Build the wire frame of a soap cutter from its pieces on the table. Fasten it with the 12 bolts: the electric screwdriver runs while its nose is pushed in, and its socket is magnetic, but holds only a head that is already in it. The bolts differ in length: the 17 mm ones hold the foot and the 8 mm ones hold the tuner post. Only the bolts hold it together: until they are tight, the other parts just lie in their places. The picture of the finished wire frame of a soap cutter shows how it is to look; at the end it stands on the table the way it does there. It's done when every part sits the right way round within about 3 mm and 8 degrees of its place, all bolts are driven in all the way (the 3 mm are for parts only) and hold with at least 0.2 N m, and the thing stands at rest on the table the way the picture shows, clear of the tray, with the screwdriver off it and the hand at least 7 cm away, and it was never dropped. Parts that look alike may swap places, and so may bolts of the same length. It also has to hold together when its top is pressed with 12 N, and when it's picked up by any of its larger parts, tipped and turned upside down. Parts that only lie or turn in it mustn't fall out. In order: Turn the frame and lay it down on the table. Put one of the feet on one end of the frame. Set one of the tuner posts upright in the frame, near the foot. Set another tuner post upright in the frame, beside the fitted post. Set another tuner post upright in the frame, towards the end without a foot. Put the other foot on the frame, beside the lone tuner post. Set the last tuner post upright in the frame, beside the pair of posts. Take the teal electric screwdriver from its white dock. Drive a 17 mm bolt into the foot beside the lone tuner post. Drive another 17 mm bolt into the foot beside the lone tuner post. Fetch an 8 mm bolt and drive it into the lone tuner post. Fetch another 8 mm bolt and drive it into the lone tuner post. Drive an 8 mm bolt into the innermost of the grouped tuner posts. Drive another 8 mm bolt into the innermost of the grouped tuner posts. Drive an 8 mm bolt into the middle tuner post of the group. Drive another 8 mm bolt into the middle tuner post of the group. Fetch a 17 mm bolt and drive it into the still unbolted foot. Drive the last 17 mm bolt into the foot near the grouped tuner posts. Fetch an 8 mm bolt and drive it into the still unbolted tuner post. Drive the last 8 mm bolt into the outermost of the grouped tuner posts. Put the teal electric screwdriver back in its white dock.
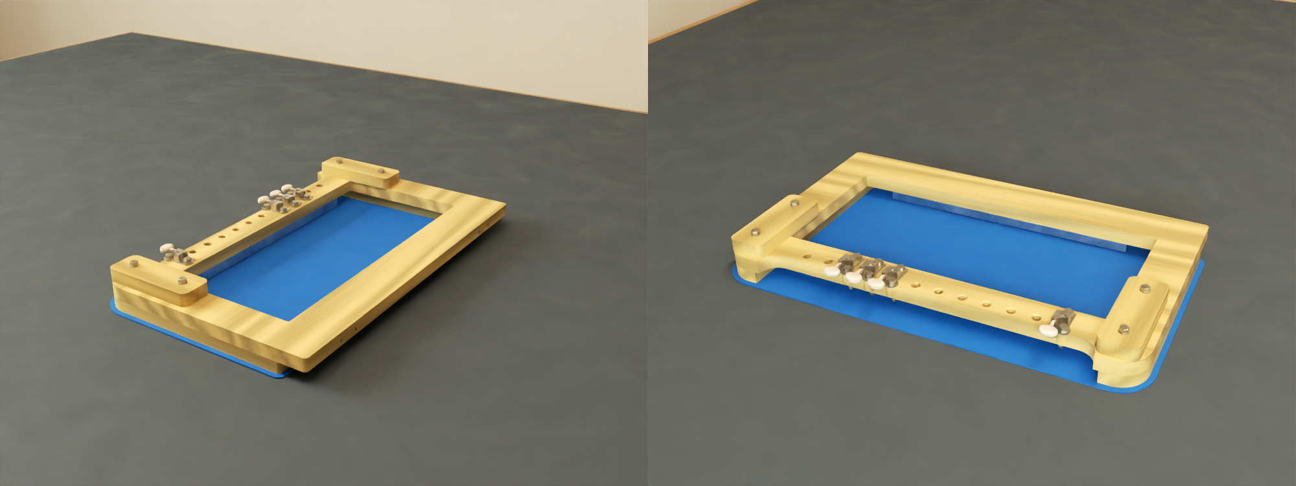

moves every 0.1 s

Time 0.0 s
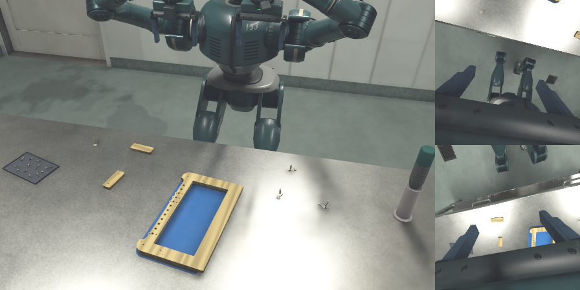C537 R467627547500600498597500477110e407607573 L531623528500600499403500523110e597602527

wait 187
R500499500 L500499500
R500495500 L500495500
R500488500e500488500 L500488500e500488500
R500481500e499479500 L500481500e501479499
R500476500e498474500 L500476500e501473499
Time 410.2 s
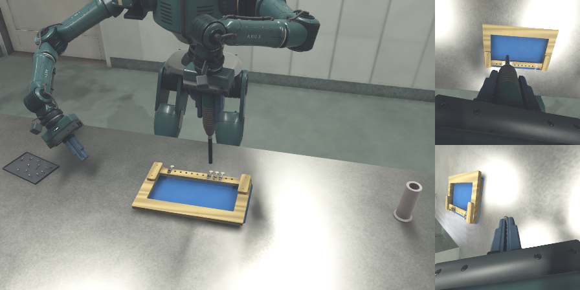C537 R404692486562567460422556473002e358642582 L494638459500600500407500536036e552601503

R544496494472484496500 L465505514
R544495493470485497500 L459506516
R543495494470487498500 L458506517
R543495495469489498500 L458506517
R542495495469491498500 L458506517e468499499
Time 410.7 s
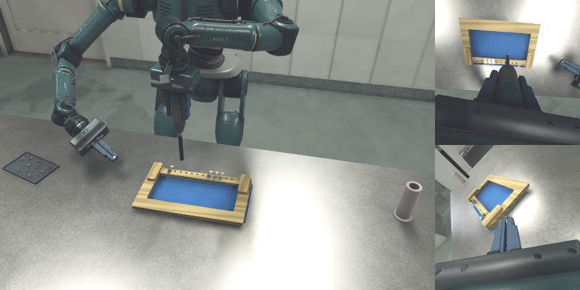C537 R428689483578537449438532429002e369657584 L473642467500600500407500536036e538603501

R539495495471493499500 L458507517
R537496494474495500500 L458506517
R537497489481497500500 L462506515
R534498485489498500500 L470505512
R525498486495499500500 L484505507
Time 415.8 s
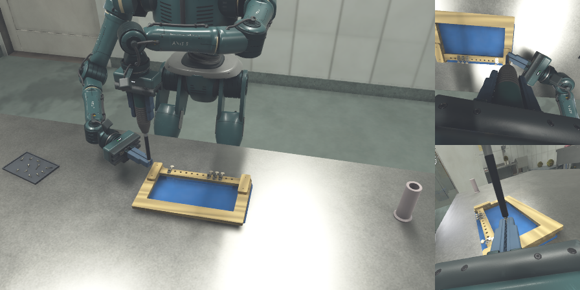C537 R452687477583514445445500417002e389670578 L451648475500600500407500536036e520605502

hold
L500501500
hold
L500500500
R501499500 L500500500500500500500
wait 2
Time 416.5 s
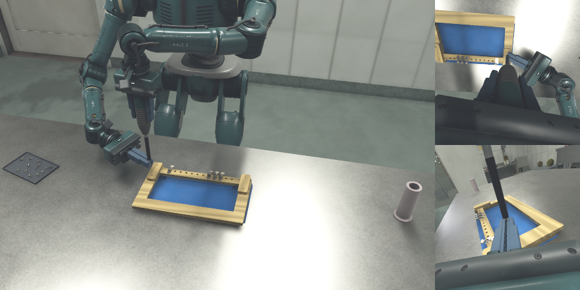C537 R452688477583514445445500417002e389670578 L451649475500600500407500536036e520605502

hold
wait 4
Le495524502
hold
hold
L500500500
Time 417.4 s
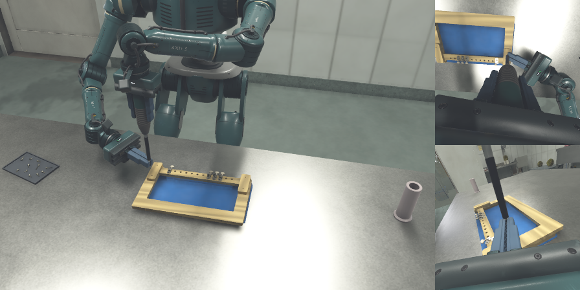C537 R452687476583514445445500417002e388670578 L451649475500600500407500536036e518611503

hold
hold
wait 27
L500500500500501500500
L500500500500505500500
L500499500500511500500
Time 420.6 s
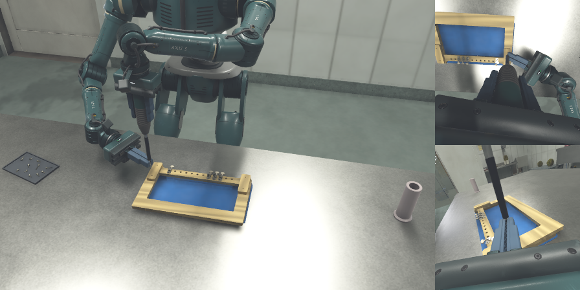C537 R452687477583514445445500417002e388670578 L451649475500600500408500539036e518611503

L500499501500515501500
L500500501500517501500
L500499500500519500500
L499499500501519500500
L499499500500518500500
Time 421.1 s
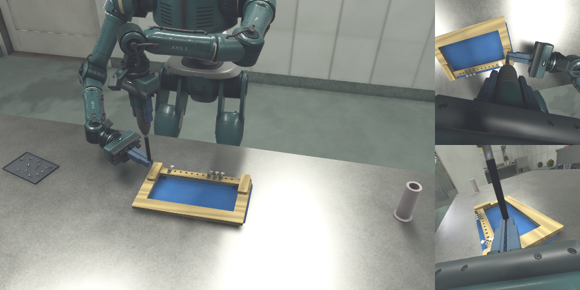C537 R452687476583514445445500417002e388671578 L451649475500600500425500567036e518611503

L500499501500518500500
L500499500500519500500
L500499500500519500500
L500499500500518500500
L500499501500518500500
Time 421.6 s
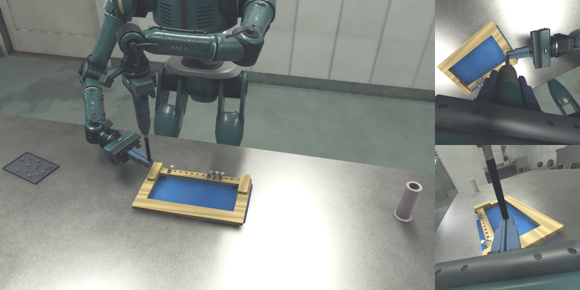C537 R452687476583514445445500417001e388671578 L450649475500600500453500588036e518611503

L500499500500518500500
L500500500500518500500
L500500500500515500500
L500499500500511500500
hold
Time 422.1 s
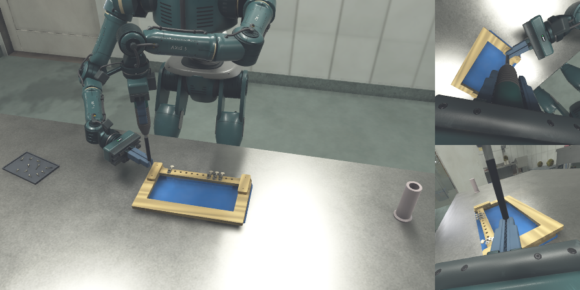C537 R452687477583514445445500417002e388671578 L450649475500600501479499598036e518610503

hold
hold
hold
Le495519503
Re500498500
hold
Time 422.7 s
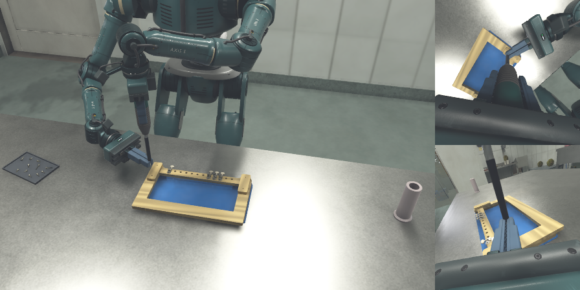C537 R452687477583514445445500417002e388671578 L450649475500600501481499598036e516615503

hold
hold
hold
hold
hold
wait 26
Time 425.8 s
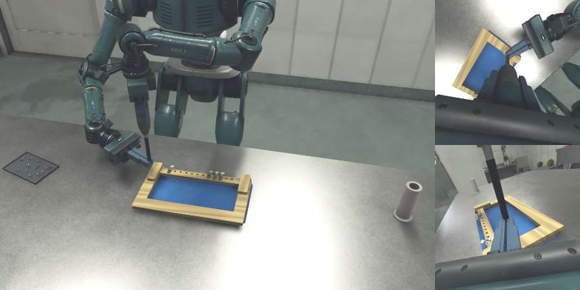C537 R452687476583514445445500417002e388670578 L450649475500600501481499598036e517614503

R500500500500500500514
R500500500500500500508
hold
hold
hold
L500497500
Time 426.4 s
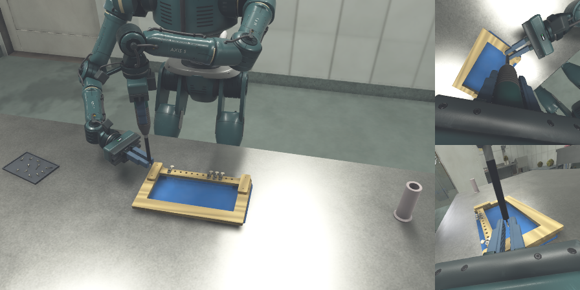C537 R452687476583514445445500417009e388670578 L450649475500600501481499598036e517615503

R499500501500500500535 L500496500
R496500503 L500497501
R491500506
R486500509
R485500510 L500501500e503497499
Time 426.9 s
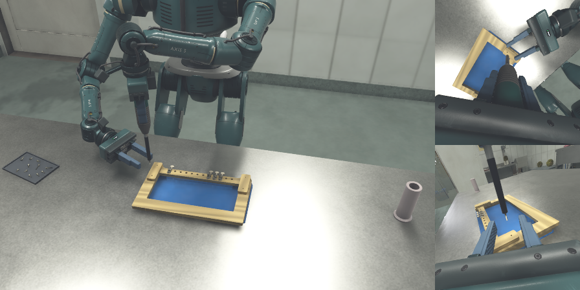C537 R447687479582514445445500417044e386670581 L450649475500600501481499598036e517614503

R489500508e493499509 L500507500500501500500e505497498
R493500505 L501513500e506500499
L500518501
R499501501 L500519501
L500511500
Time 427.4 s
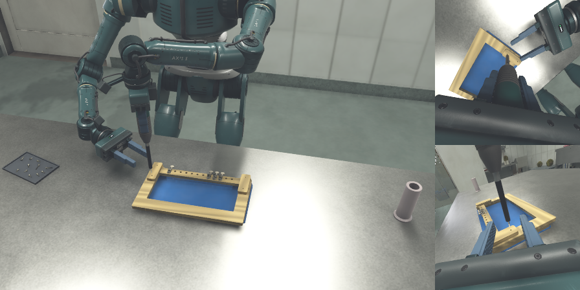C537 R445687481583514445445500417044e384670583 L450657476500600501482499598036e518616503

L501504500
L500502500
L500502500
hold
hold
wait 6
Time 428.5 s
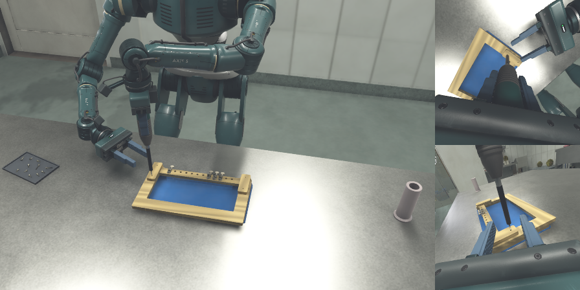C537 R445687481583514445445500417044e384670583 L450659475500600501482499598036e519617503

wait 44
L500500500
hold
L501501499
hold
L500501500
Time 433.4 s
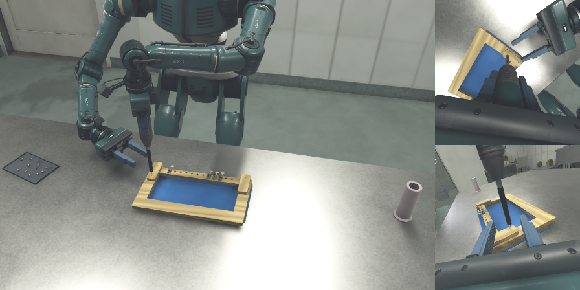C537 R445687481583514445445500417044e384670583 L451659475500600501482499598036e519617503

hold
L500500501
L500500500
L500501500
L500501500
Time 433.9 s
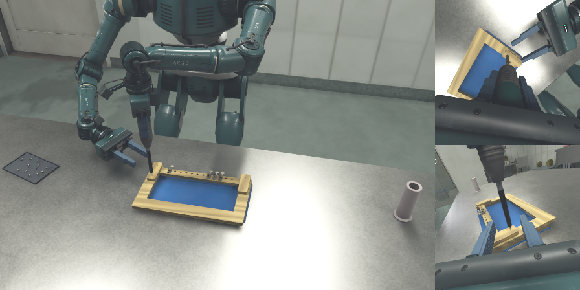C537 R445687481583514445445500417044e384670583 L451660475500600501482499598036e519618503

hold
L500500500
hold
hold
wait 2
Le495518504
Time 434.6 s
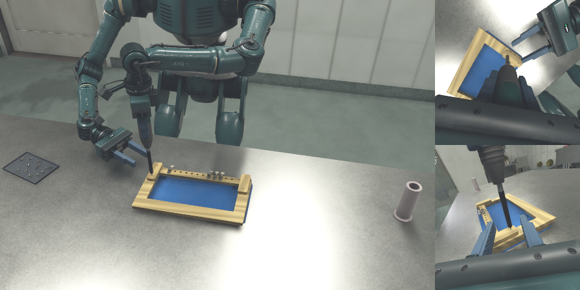C537 R445687481583514445445500417044e384670583 L451661475500600501482499598036e519618503

hold
hold
hold
hold
hold
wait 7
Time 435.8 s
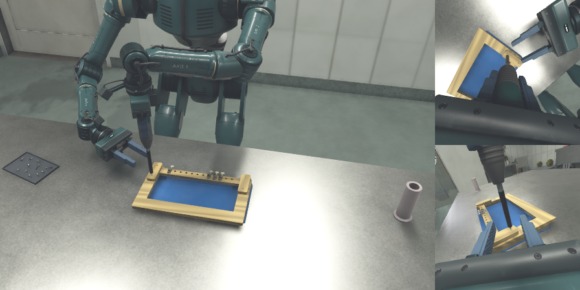C537 R445687481583514445445500417044e383671583 L451661475500600501482499598036e517623504

L500501500
L500504500
L500506500
L500506500
L500507500
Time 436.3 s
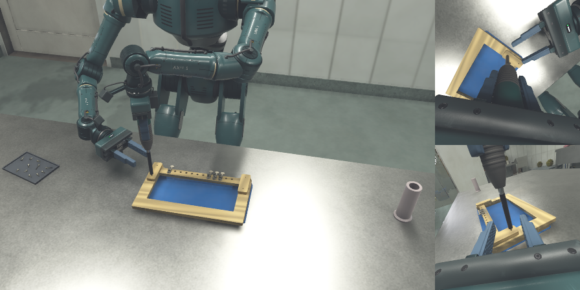C537 R445687481583514445445500417044e383671583 L451663475500600501482499598036e517624504

hold
hold
L500505500
hold
L500506500
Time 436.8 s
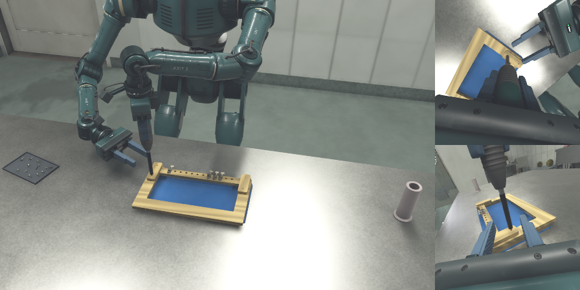C537 R445687481583514445445500417044e383671583 L451663475500600501482499598036e517624504

hold
hold
hold
hold
Le497514505
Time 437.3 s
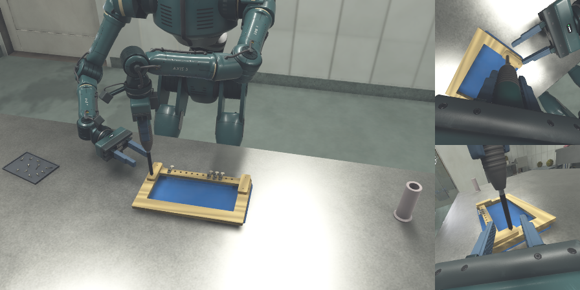C537 R445687481583514445445500417044e383671583 L450663475500600501482499598036e517624505

hold
L500506500
hold
R501501500500500501462
R503502500502500503500 L500506500
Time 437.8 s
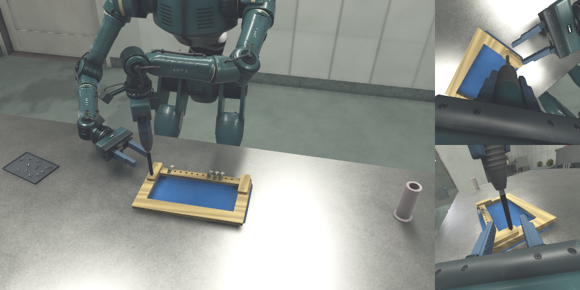C537 R445687481582514445445500417044e383671583 L450663475500600501482499598036e516627506

R508503501504500507500
R513505501507500511500
R516507501509500513500
R517509501510500514500
R514512502508500512500 L500506500
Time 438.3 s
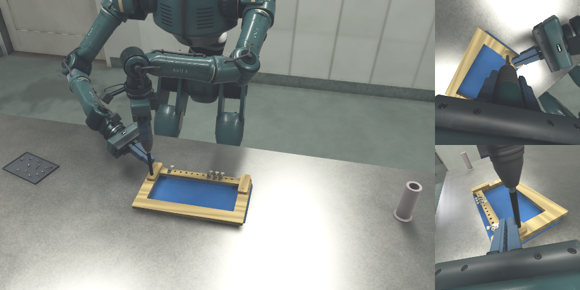C537 R453691482576540449445499417003e376662576 L450664475500600501482500598036e516627506

R507516501505500506500
R502517501502500502500
R500513500 L500506500
R499507499
R499503499
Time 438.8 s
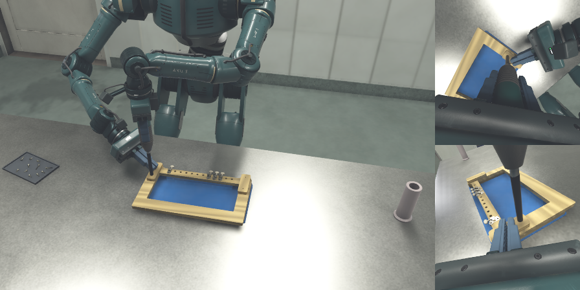C537 R454697482575543450445499417003e377662574 L450664475500600500482500598036e516627506

hold
hold
L500506500
hold
hold
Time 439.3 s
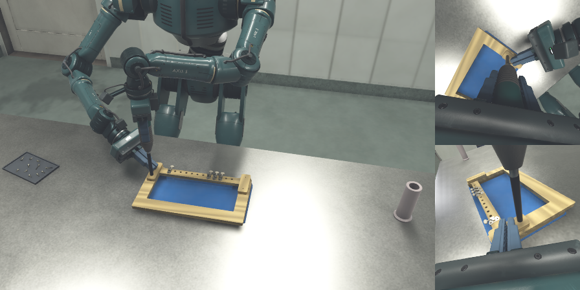C537 R454697482575543450445499417003e377662574 L450664475500600500482500598036e516627506

L500506500
hold
hold
L500506499
hold
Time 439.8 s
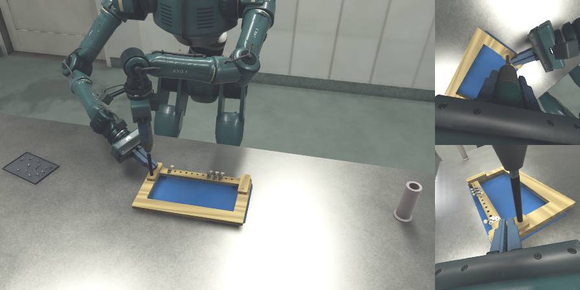C537 R454697482575543450445499417003e377662574 L451664475500600500482500598036e516628506

R500502500 L500506500
hold
L500506500
hold
hold
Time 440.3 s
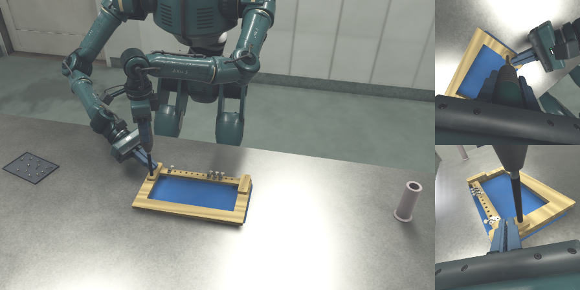C537 R454697482575543450445499417003e377662574 L450665475500600500482500598036e516628506

L500507500
hold
hold
hold
hold
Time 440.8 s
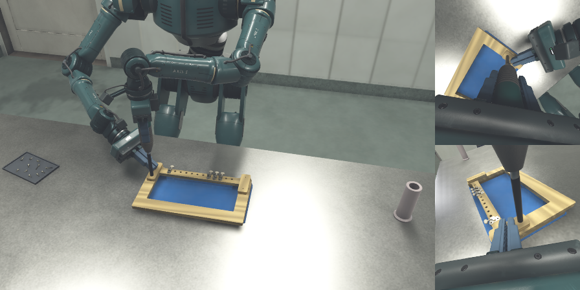C537 R454697482575543450445499417003e377662574 L451665475500600500482500598036e516628506

hold
hold
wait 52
L500503500
L501498500
L501494500
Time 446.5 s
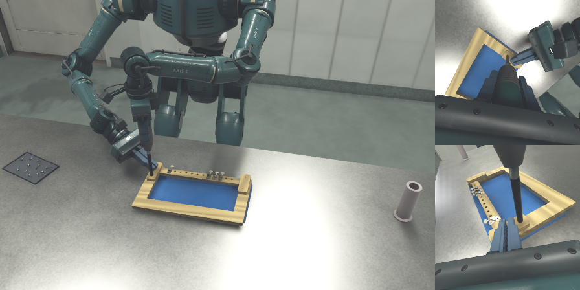C537 R454697482575543450445499417003e377662574 L451664475500600500482500598036e516627506

L501490500e502491498
R498497501 L500478501e503479495
R497490503500500501507 L501467504e505470493
R490480503499498503500 L504466514e512470492
R483475504497496507500e481480501 L507469527e518470493
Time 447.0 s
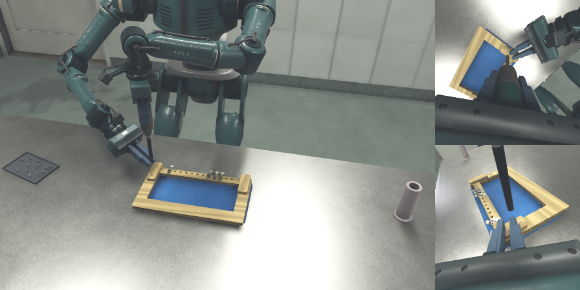C537 R452693483575545451446498416010e373660574 L451652478500600500482500598036e519617503

R474483505494493514500 L507478528e517476495
R467494504492490520500e483477502 L504485521e512480497
R459504505491486524500 L502494511
R452503504489483527500
R450507507491480528500
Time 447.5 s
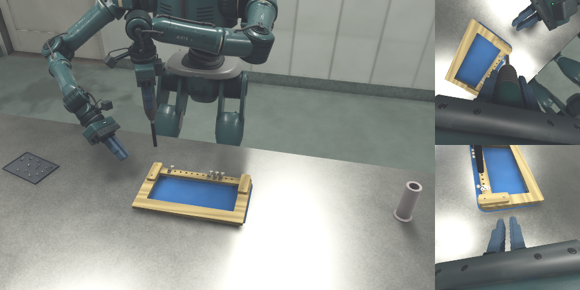C537 R430690486562566458476464410010e364647576 L453646487500600501482499598036e524609501

R449504506492478528500
R448503506493476527500
R447503506494475526500 L500499501
R447502505495473525500
R447502506497472525500
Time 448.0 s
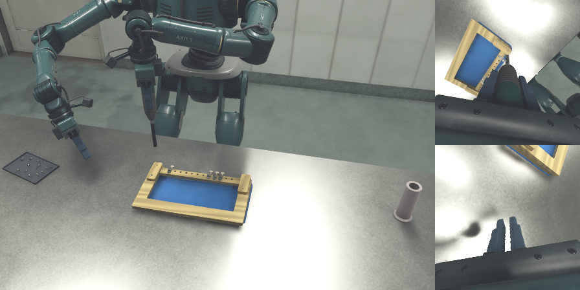C537 R403692489542586471533456417010e358637575 L453646487500600501482499598036e524609501

R448502506499471524500
R448502506500470522500
R449502506502470520500
R449501505504470520500
R453501504505471518500
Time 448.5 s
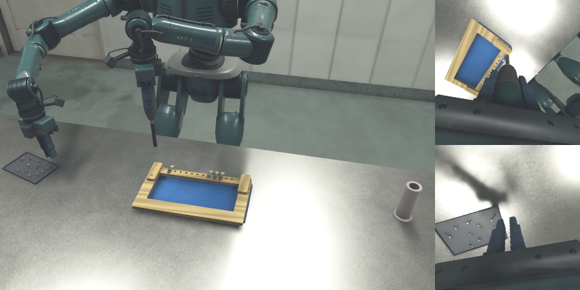C537 R374693492515598488585481451010e357630570 L453646487500600501482499598036e524609501

R459502504505475514500
R468511504505481510500
R479522503504486507500
R489526502502492504500
R495520501
